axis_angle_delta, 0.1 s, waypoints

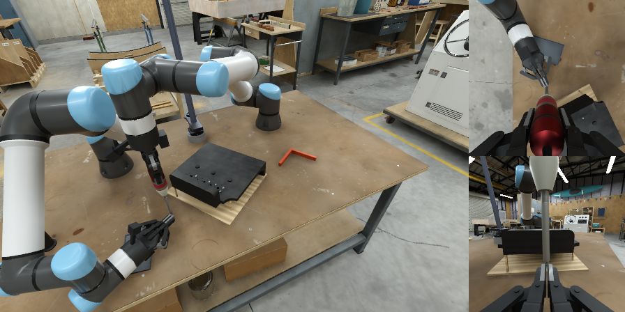R 554 -257 91, -50 87 0, 87 50 0, 2. L 541 -241 290, 0 -1 -100, -100 -7 0, 37. Camera 1076 -218 724, -72 29 -63, 41 91 -5

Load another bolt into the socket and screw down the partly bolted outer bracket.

right position: -0.1 0.3 0.1; rotation: 0.78 0.60 0.17 0.1; gripper: 0.0
left position: 0.0 0.0 0.1; rotation: -0.75 -0.23 0.62 0.5; gripper: 2.7
